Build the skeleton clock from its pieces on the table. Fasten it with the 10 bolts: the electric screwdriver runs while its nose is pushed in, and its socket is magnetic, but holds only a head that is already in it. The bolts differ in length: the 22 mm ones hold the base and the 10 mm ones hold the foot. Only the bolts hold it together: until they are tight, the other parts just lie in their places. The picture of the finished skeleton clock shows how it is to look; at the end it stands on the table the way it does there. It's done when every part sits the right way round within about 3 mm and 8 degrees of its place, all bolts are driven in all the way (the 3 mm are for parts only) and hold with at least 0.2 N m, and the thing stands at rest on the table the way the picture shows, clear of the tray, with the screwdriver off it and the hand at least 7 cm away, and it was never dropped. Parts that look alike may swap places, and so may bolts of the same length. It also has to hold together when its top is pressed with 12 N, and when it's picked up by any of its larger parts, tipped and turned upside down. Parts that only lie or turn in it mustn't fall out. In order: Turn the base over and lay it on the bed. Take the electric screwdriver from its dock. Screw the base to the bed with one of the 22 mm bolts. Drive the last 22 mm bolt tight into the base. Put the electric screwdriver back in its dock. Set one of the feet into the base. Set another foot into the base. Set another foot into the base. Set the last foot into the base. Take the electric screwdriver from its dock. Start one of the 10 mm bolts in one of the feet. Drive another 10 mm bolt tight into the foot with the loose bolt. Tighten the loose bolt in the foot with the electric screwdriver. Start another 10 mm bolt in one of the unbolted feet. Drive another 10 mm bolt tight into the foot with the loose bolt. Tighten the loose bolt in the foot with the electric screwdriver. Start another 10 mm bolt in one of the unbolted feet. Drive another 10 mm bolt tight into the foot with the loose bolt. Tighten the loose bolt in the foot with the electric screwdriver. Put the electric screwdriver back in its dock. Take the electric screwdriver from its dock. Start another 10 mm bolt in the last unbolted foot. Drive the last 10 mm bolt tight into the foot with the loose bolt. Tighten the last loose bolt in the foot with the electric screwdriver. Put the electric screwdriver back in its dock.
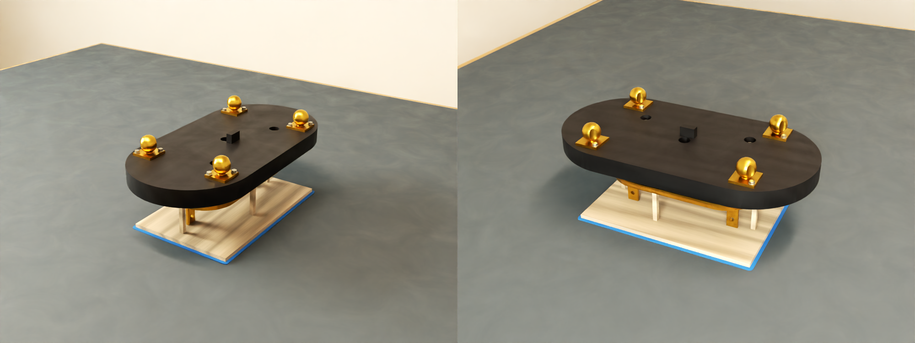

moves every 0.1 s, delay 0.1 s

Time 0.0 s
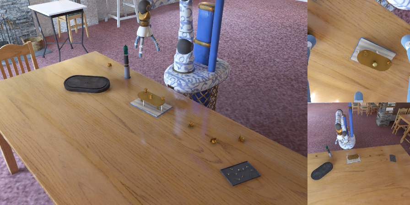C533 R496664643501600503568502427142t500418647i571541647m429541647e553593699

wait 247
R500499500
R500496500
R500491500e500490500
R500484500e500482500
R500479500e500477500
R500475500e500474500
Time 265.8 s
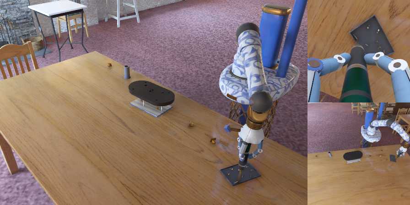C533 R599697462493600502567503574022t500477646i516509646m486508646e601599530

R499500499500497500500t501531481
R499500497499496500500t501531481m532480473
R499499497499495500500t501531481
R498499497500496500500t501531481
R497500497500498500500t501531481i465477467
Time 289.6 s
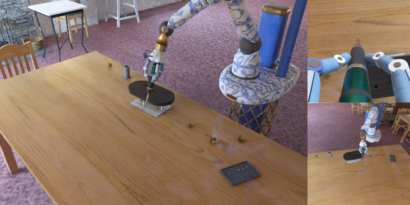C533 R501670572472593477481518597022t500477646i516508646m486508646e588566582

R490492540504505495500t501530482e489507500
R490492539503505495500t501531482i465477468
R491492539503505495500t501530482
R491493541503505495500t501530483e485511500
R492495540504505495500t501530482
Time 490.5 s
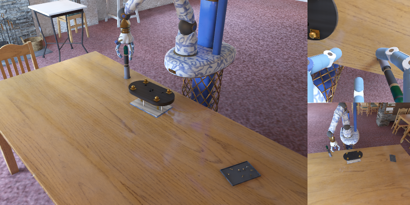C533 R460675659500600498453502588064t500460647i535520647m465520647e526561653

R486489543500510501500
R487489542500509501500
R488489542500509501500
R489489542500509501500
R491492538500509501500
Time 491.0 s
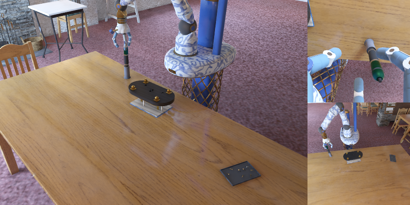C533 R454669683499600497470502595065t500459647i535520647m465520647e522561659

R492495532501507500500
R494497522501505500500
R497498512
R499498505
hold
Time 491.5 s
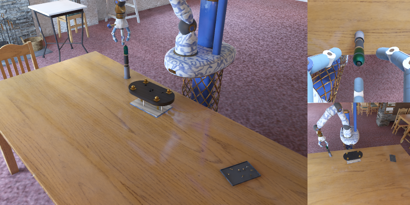C533 R452666696498600498479502598065t500459647i535520647m465520647e518562663

R500500500
hold
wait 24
R501501500
R502503502
R504505504500501501500
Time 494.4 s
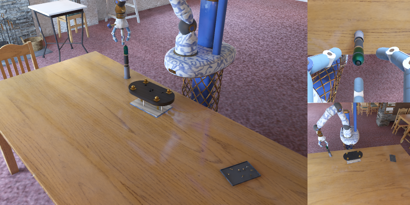C533 R452666696498600498479502598065t500459647i535520647m465520647e518562663

R507509507
R509513509499500501500
R509518509
R507522507500500501500
R504525504
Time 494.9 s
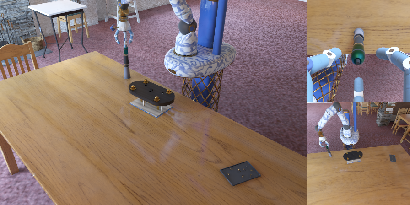C533 R456673700496600497480502598065t500459647i535520647m465520647e517562665

R502527501
R500528500
R500527500
R500524500
R501519500
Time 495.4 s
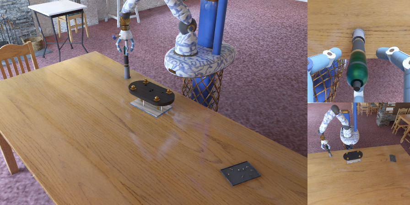C533 R456688701496600497480502598065t500459647i535520647m465520647e508567665

R501513501
R500507501
R500503500
hold
hold
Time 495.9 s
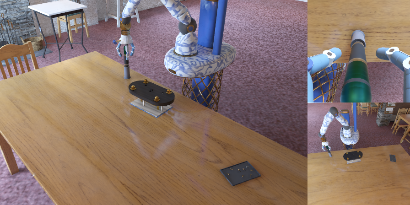C533 R457694701496600497480502598065t500459647i535520647m465520647e504570666

hold
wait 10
R500502500
R500504500
R499505500
R499506500
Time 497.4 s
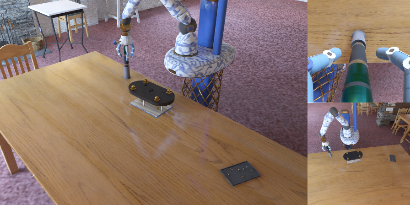C533 R457696701496600497480502598065t500459647i535520647m465520647e504571666

R500506500
R500505500
R500503500
R501503500
hold
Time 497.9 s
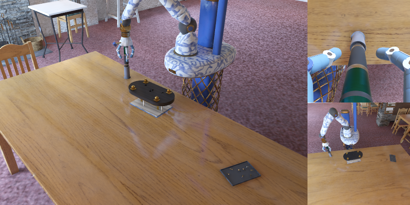C533 R456698701495600497480502598065t500459647i535520647m465520647e502572666

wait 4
Rt500501500m501500500
Rt500506500i496498500m505498500
hold
Rt500506500i496498500m504497500
Rt500506500i496498500m504497500
Rt500506500i496498500m504497500
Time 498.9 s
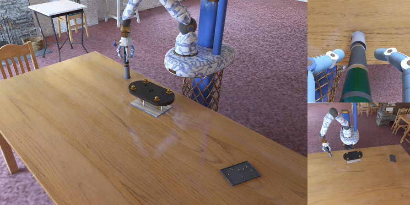C533 R457698701495600497480502598056t500465647i532518647m469518647e502572667

Rt500506500i496498500m505497500
Rt500506500i496498500m505498500
Rt500506500i496498500m505497500
Rt500506500i496498500m505497500
Rt500506500i496497500m504497500
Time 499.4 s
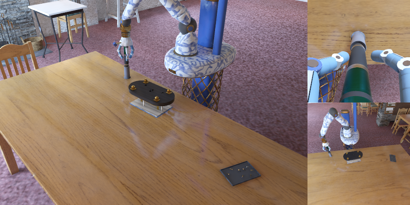C533 R457698701495600497480502598041t500474647i526515646m475515647e502572667

Rt500501499i496497500m505497500
Rt500500499i496497500m505497500
Ri496498500m505497500
Ri496498500m505497500
Ri496498500m505497500
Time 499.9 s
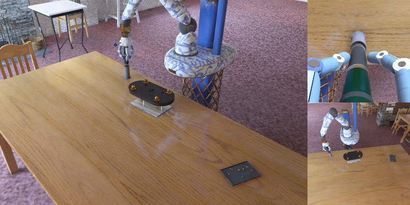C533 R457698701495600497480502598031t500475647i521512647m482510647e502572667

Ri496498500m505497500
Rt500502499i499499499m502499499
Rt500515494i483490491m517490490
Rt500527487i470483479m530483477
Rt500533481i463479470m536479467
hold
Rt500531481
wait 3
Ri465478471
R500501500t500530482
R499497500
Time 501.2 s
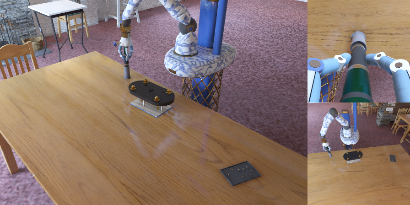C533 R457698701496600497480502598022t500478646i517511646m487508646e502572667

R499492500
R500482500i465478470
R501473501m535480469
R501469501
R500468501
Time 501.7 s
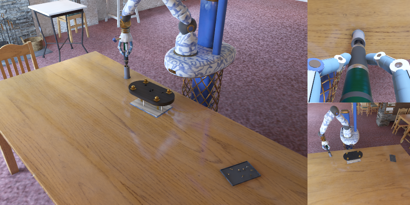C533 R457689702495600497480502598022t500478646i517510646m487508646e507569666

R500466500m534479469
R500465499
R500468499499500500500
R500471500499500499500
R500478501
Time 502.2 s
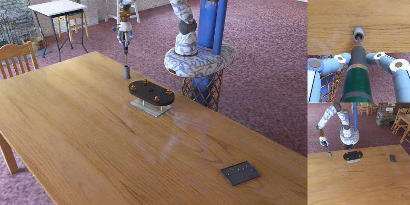C533 R457671701495600496480503598022t500478646i517510646m487508646e518562666

R500486501
R500493501
hold
hold
hold
R500499500499500500500
